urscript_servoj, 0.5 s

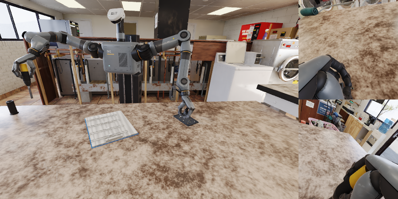R joints 45 109 -42 110 -103 55 -118, 549 -389 1043, 15 8 -99, 86 -51 9, 27, tips 17 27 123, 26 70 124, 6 70 124, -14 42 56. L joints 55 122 -116 120 11 -17 145, 364 542 816, 19 -31 -93, -49 -85 19, 0, tips 17 -39 107, 24 -51 108, 6 -44 69, -13 -41 62. Torso joints 624. Base. Camera 1150 526 1245, -90 -23 -38, -26 97 2
servoj([0.7821, 1.8993, -0.7354, 1.9135, -1.7985, 0.9639, -2.0563]) # right
rq_move(184) # right
set_thumb([0.017, 0.027, 0.123]) # right
set_index([0.026, 0.070, 0.124]) # right
set_middle([0.006, 0.070, 0.124]) # right
set_ring([-0.014, 0.042, 0.056]) # right
servoj([0.9614, 2.1332, -2.0322, 2.0888, 0.1980, -0.2888, 2.5236]) # left
rq_move(255) # left
set_thumb([0.017, -0.039, 0.107]) # left
set_index([0.024, -0.051, 0.108]) # left
set_middle([0.006, -0.044, 0.069]) # left
set_ring([-0.013, -0.041, 0.062]) # left
set_torso([0.624])
set_base([0.000, 0.000, 0.0000])

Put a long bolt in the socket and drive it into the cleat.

servoj([0.8723, 1.7098, -0.6702, 2.0653, -1.9178, 1.1218, -1.8673]) # right
rq_move(223) # right
set_thumb([0.021, 0.061, 0.109]) # right
set_index([0.025, 0.053, 0.120]) # right
set_middle([0.006, 0.052, 0.116]) # right
set_ring([-0.013, 0.042, 0.056]) # right
servoj([1.0441, 1.9557, -2.0343, 1.8457, 0.2670, 0.1240, 2.4753]) # left
set_thumb([0.018, -0.039, 0.107]) # left
set_index([0.024, -0.049, 0.107]) # left
set_middle([0.006, -0.044, 0.070]) # left
set_torso([0.626])
set_base([0.000, 0.000, -0.0001])
